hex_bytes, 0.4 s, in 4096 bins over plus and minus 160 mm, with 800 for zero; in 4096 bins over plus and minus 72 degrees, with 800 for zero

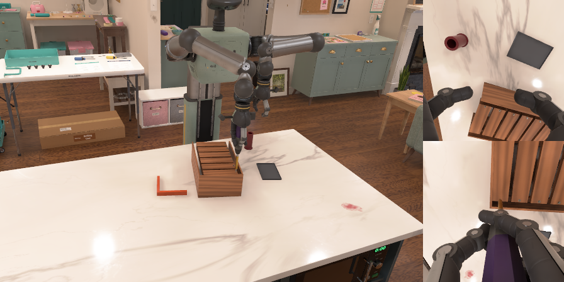R 156 704 1357, 2 100 -4, -26 4 96, 23, tips 0 -10 144, 23 -9 141, 0 31 146, -23 -9 141. L 278 707 1684, 0 100 0, 39 0 -92, 50, tips 0 35 130, 23 -100 131, 0 -33 132, -23 -102 129. Base. Camera 1729, 2 46 89, 100 -5 0

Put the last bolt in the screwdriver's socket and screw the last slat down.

7F480A844800800800EF1800800800800800800800800800800800800800800800800800800998800800800800800800800800800800800800800800800
